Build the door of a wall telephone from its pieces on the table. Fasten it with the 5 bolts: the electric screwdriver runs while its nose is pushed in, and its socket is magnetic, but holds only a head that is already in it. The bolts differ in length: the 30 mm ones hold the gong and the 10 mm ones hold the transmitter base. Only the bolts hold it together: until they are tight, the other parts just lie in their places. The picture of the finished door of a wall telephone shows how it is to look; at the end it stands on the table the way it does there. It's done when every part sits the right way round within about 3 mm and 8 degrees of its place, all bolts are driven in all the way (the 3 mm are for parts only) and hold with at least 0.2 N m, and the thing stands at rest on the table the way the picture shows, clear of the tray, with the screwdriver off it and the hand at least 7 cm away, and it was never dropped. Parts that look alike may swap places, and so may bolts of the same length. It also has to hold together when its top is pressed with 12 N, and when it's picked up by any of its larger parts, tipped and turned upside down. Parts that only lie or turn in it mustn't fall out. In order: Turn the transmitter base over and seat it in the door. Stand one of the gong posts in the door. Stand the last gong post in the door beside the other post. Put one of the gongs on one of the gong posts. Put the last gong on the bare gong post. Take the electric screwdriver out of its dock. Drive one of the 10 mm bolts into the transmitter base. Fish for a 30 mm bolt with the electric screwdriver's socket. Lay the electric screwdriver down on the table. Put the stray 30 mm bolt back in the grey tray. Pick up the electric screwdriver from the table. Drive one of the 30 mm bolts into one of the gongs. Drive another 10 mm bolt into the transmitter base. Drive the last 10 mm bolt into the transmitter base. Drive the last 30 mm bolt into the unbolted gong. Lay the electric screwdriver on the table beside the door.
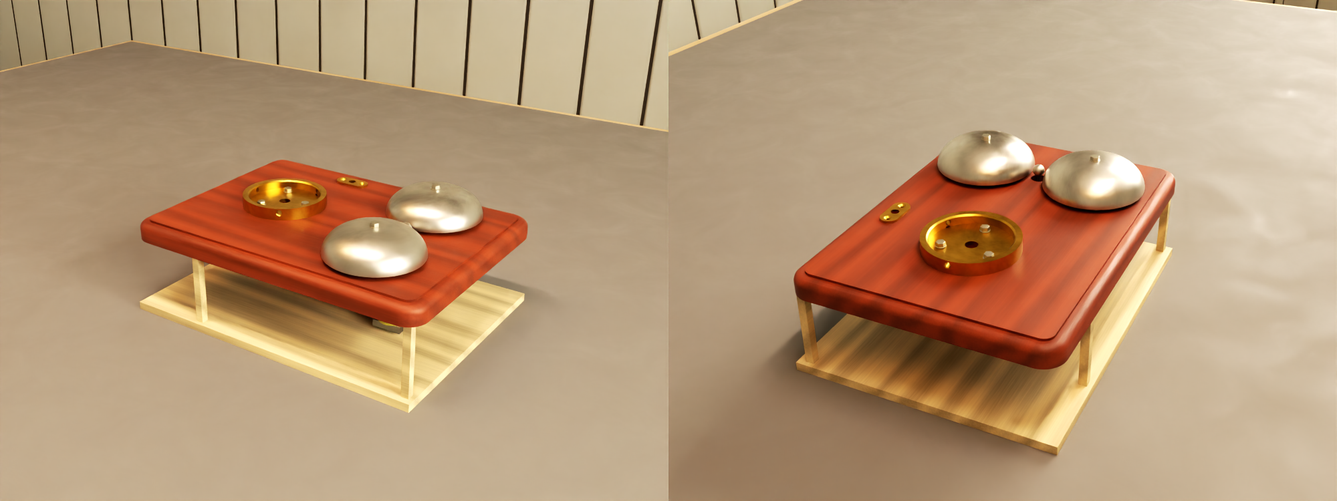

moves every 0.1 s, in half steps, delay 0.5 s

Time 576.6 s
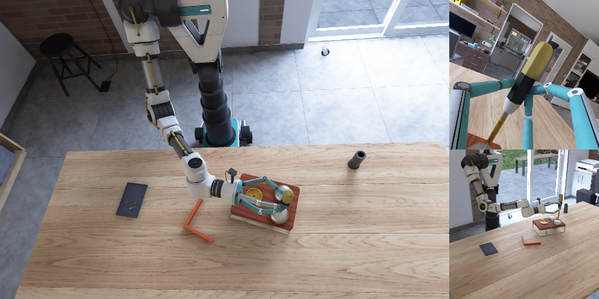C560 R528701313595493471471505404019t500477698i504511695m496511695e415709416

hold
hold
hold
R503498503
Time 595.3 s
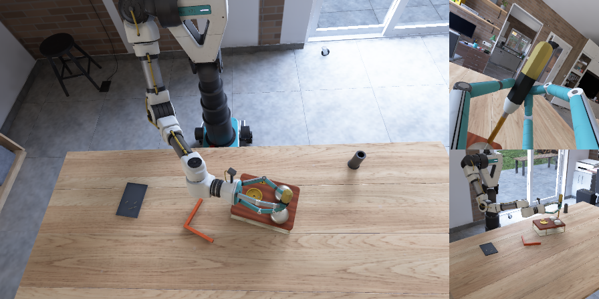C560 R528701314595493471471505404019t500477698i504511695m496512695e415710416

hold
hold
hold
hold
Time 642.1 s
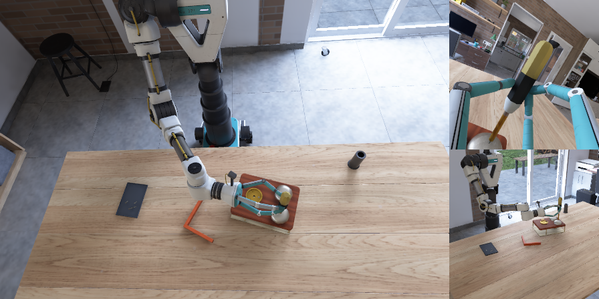C560 R527707314595492471471505404019t500477698i504511695m497512695e417710417

hold
hold
hold
hold
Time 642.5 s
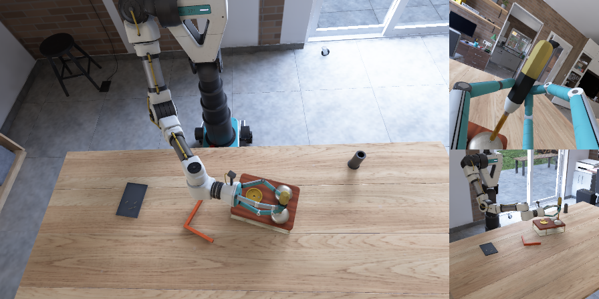C560 R527707314595492471471505404019t500477698i504511695m497512695e417710417

Re535506516
hold
hold
R501506503
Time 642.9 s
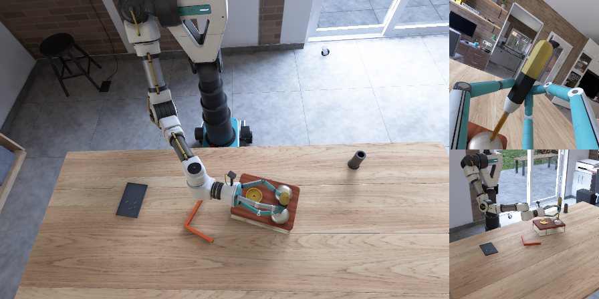C560 R527707314595492471471505404019t500477698i504511695m497512695e417710417

R499504502
R499498502m519478488
R499494502
R501492503
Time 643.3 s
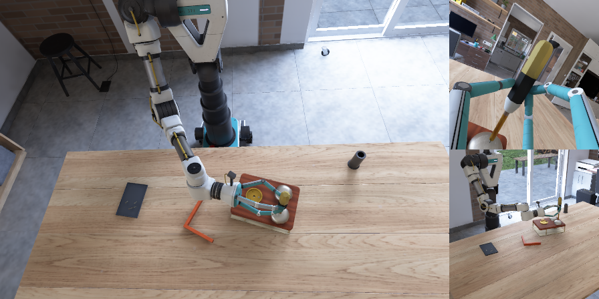C560 R527707314595492471472505404019t500477698i504511695m497512695e420711419

R501494503
R500494504
Ri479479487
hold
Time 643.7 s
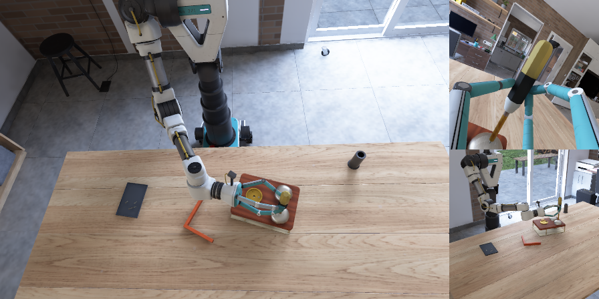C560 R527707314595493471471505404019t500477698i504511695m497512695e421711419

hold
hold
hold
hold
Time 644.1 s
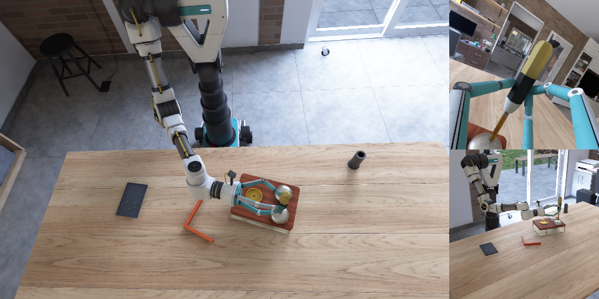C560 R527706314595493471471505404019t500477698i504511695m497511695e421711420

hold
hold
hold
R502496501
R502494501
R502492501
R503492503
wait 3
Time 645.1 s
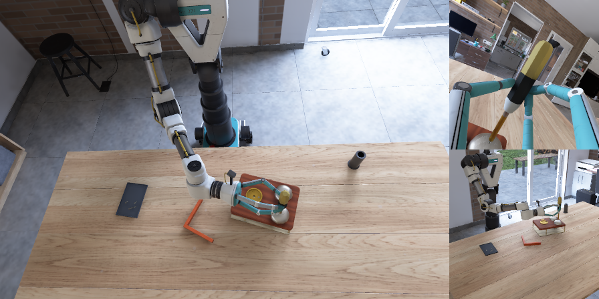C560 R527706314595493471471505404019t500477698i504511695m497511695e421711420

R502496501
hold
hold
hold
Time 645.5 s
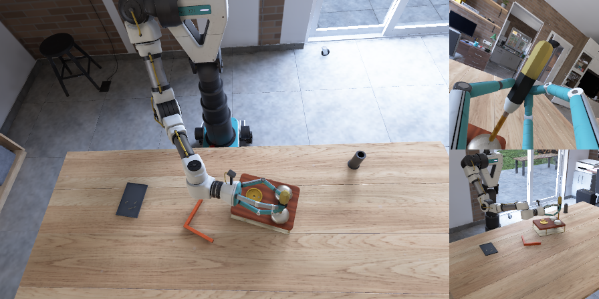C560 R527705314595493471471505404019t500477698i504511695m497511695e421711420

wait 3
R502496505
R504496506497500501500
R503498508
R505496509497500503500
R504496511497500503500
R504496511497500503500m520478487
R503496508497500503500
R502496505
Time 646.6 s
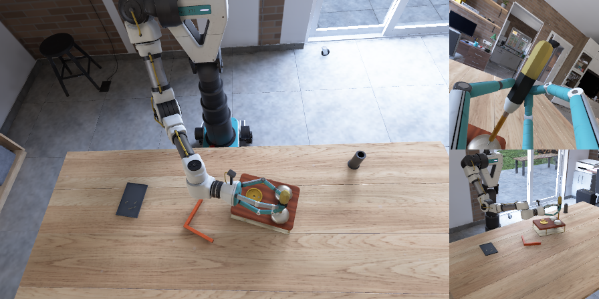C560 R527705314595493471471505404019t500477698i504511695m497511695e421711420

hold
hold
hold
hold
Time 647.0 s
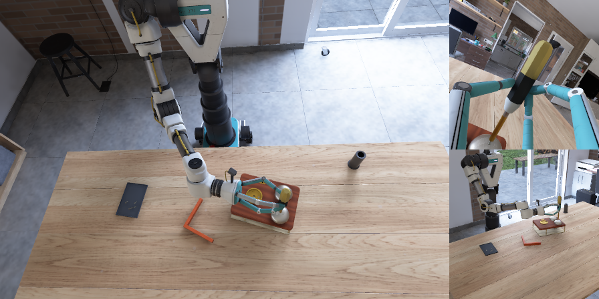C560 R527705315596494471471503404019t500477698i504511695m497512695e420712420

hold
hold
hold
Ri480479487
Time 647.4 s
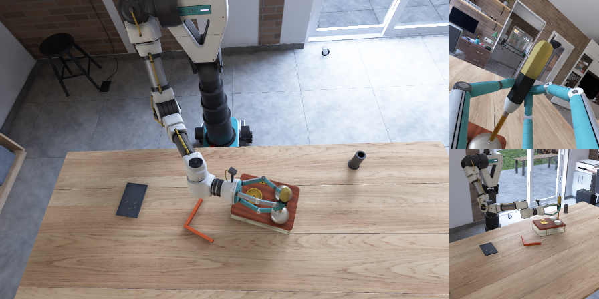C560 R527705316596495471471501404019t500477698i504511695m497511695e420712421

hold
R504496500502500501500
R505496498505500504500
R508494497
R508494497505500504500
hold
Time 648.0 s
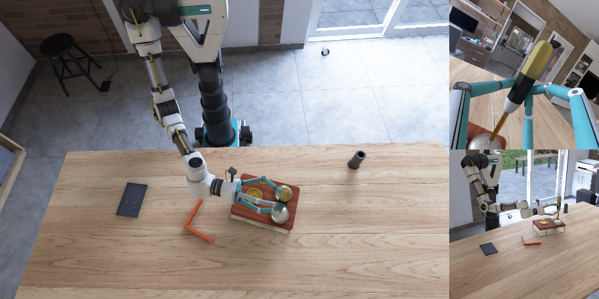C560 R527705316596494471471501404019t500477698i504511695m497511695e420712421

hold
R502498501502500501500
hold
hold
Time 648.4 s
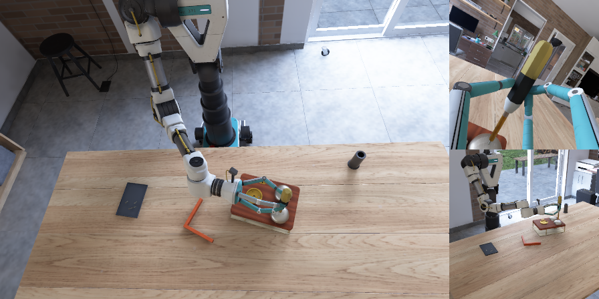C560 R528705315596497471471503404019t500477698i504511695m497511695e420712420

hold
hold
R503496503
hold
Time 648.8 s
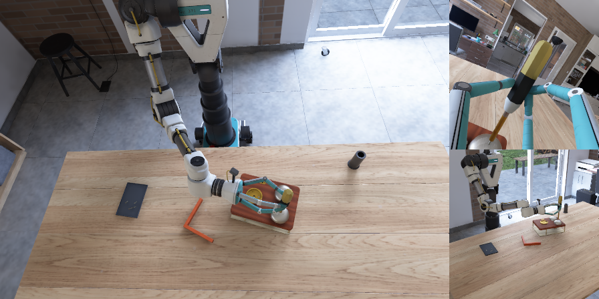C560 R528705315596498471471504404019t500477698i504511695m497511695e420711419

hold
R500498504498500499500
R498498508
R496498509496500498500
R496498509496500498500
hold
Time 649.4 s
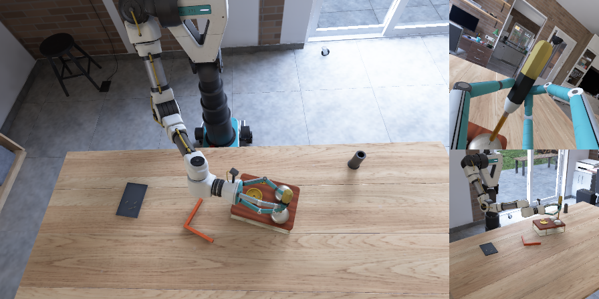C560 R528705315596498471471504404019t500477698i504511695m497511695e420711419

hold
hold
Rt500533488
hold
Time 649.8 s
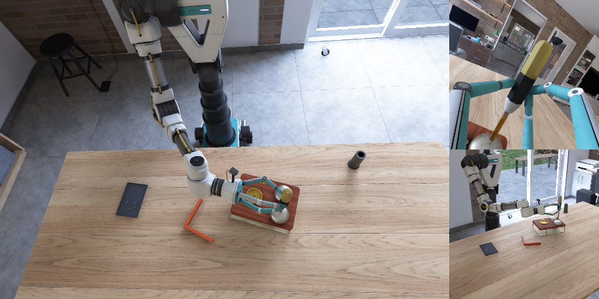C560 R528705315596497471471503404019t500477698i504511695m497511695e420712420

R503496503
hold
hold
Ri480479488
hold
R500496504m519477487
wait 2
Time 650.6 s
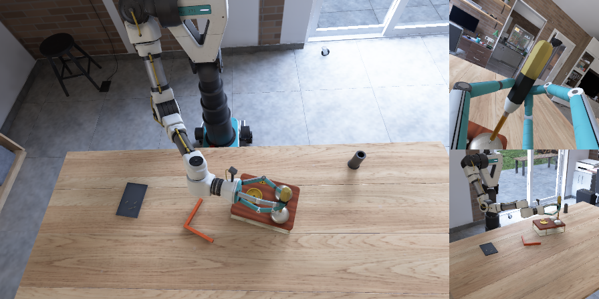C560 R528705316596496471471502404019t500477698i504511695m497512695e420712420

hold
R501498503
hold
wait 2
R501496503
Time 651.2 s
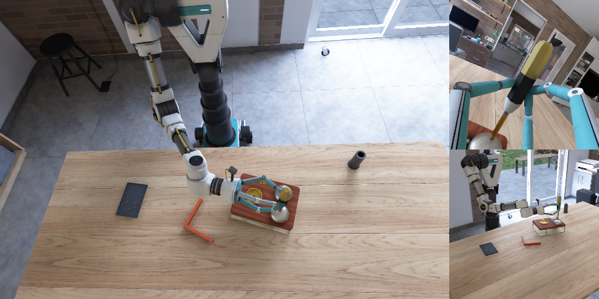C560 R527705316596496471471502404019t500477698i504511695m497511695e419712421

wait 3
R503498503
R501500503
R501502503
hold
R503502503
R503502503
R503502503
R502502501
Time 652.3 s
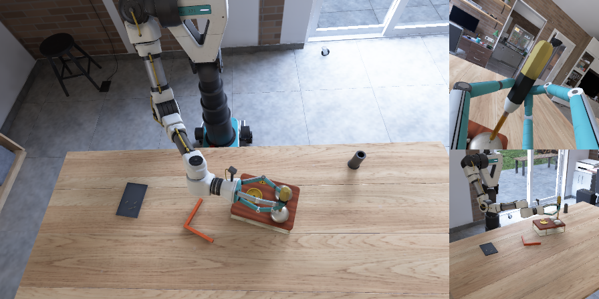C560 R527705316596496471471502404019t500477698i504511695m497511695e419712421

R502502501
R502504501
R501498503
R501496503
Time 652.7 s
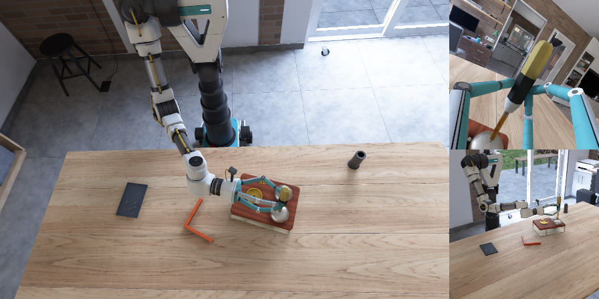C560 R527706316596496471471502404019t500477698i504511695m497511695e419712421

hold
hold
hold
hold
hold
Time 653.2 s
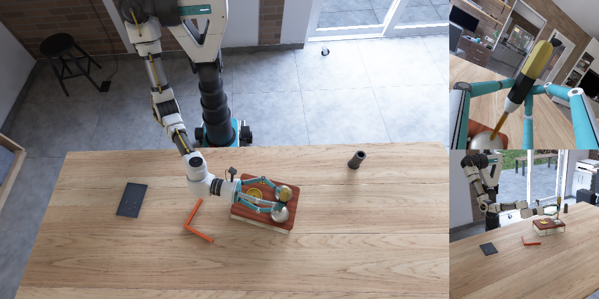C560 R527706316596496471471502404019t500477698i504511695m497511695e420712421

R504502502
R503504503
R501506503
R499508502
hold
R500506500
R502506501
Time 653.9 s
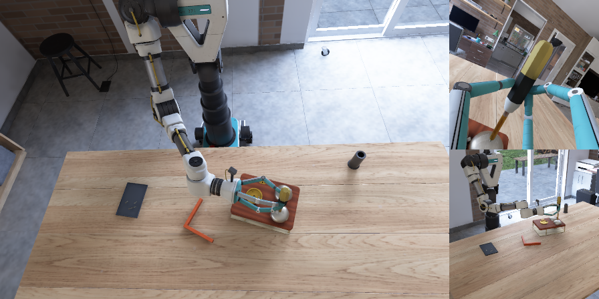C560 R527706316596496471471502404019t500477698i504511695m497511695e419712421

R504506500
hold
R505506502
R505506504
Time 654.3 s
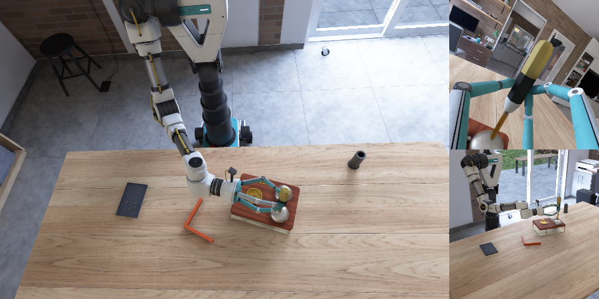C560 R527707316596496471471502404019t500477698i504511695m497511695e420712421

R503506508
R501508507
R498508505
R497506503m518477488
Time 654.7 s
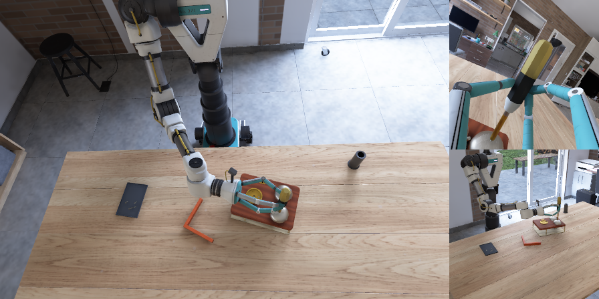C560 R527707316596496471471502404019t500477698i504511695m497511695e420712421

R496506500
R498506499
R501508498
hold
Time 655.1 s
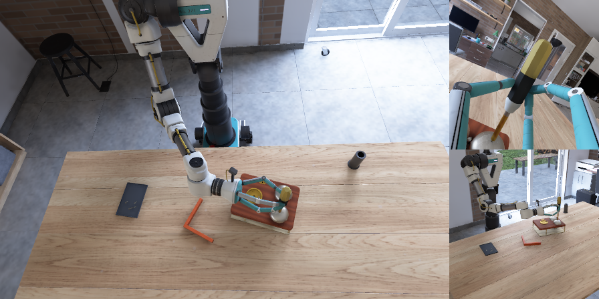C560 R528707317596496471471502404019t500477698i505511695m497511694e420712421

R504506502
R503506503
hold
hold
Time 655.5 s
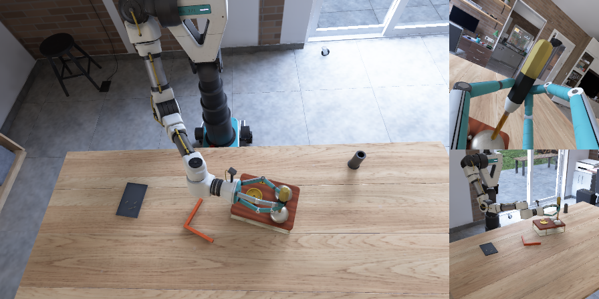C560 R527708316596496471471502404019t500477698i505511695m497511695e420712421

Rm518476488
hold
hold
Ri479480488e513502506
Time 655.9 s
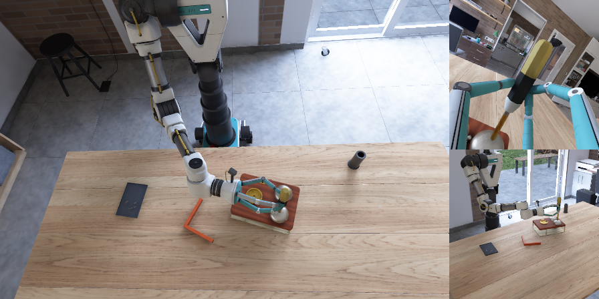C560 R527708316596496471471502404019t500477698i505511695m497511695e420712421

hold
hold
R501508503
hold
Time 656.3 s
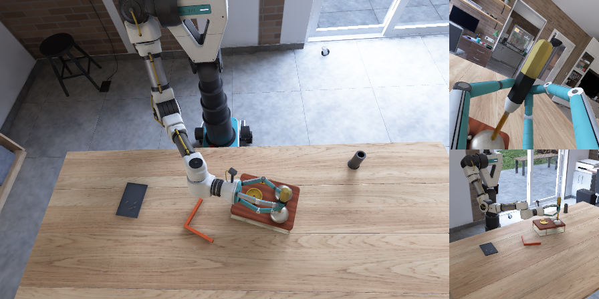C560 R527708316596496471471502404019t500477698i505511695m497511695e420712421

R501508503
R501508503m517476488
hold
R501510503
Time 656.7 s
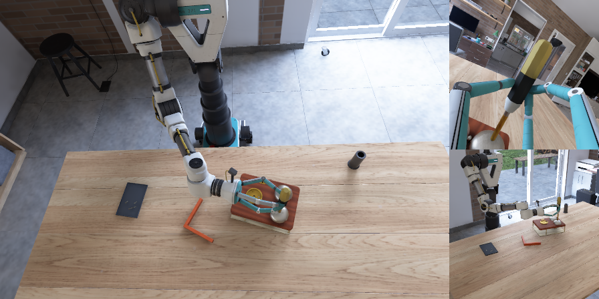C560 R527708316596496471471502404019t500477698i505511695m497511695e422712422

hold
hold
hold
hold
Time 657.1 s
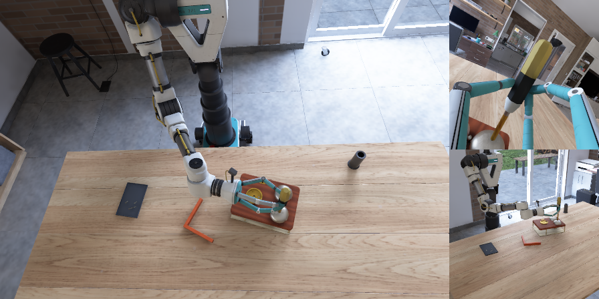C560 R527708316596496471471502404019t500477698i505511695m497511695e422712422

hold
R501508503
hold
R501510503
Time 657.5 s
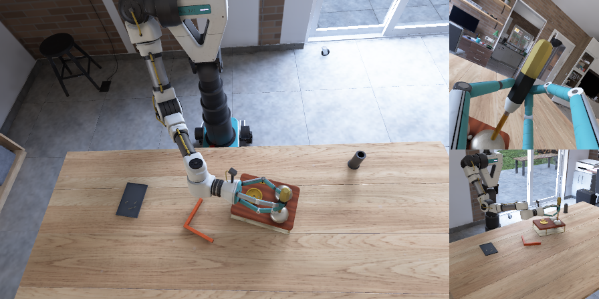C560 R527708316596496471471502404019t500477698i505511695m497511695e422712422

hold
hold
hold
hold
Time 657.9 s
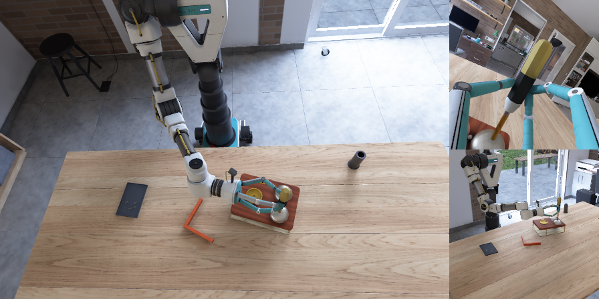C560 R527708316596496471471502404019t500477698i505511695m497511695e422712422

hold
R501508503
Rm517475488
hold
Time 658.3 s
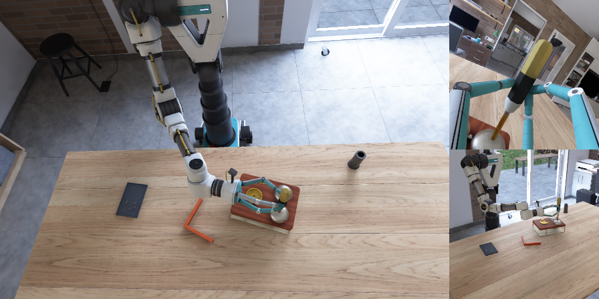C560 R527709316596496471471502404019t500477698i505511695m497511695e422712422

R501508503
hold
R501508503
hold
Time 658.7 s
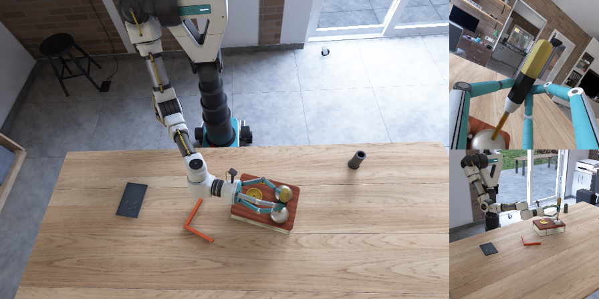C560 R527709316596496471471502404019t500477698i505511695m497511695e422712422

R501508503i478481488
R501508503
Ri478480487
Rt500531489i478478486m518473486
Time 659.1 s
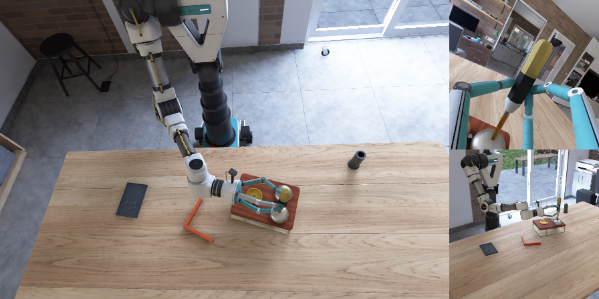C560 R527709316596496471471502404019t500477698i505511695m497511695e422712422

R499508502i477476485m518471485
hold
Rt500533488i478480487m517474487
R501508503
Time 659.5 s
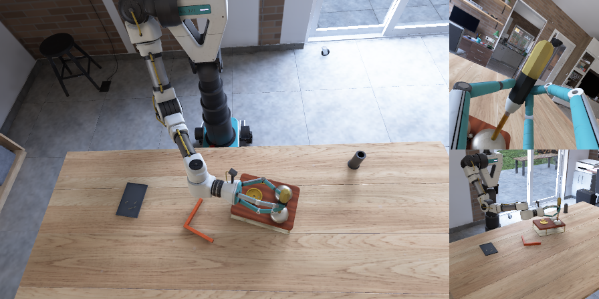C560 R527709316596496472472502404020t500479697i505513696m497513696e422712422

R501510503
hold
R501508503
hold
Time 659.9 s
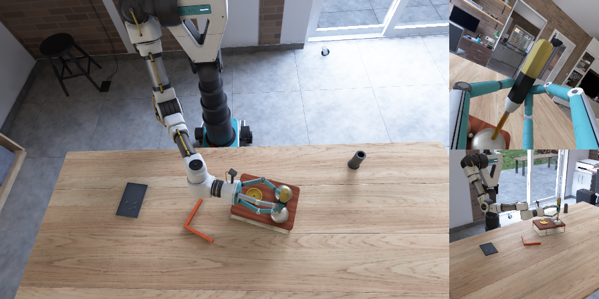C560 R527709316596496471471502404019t500477698i505511696m497511695e422712421

R501508503
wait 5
Rm516474488
Re516502507
hold
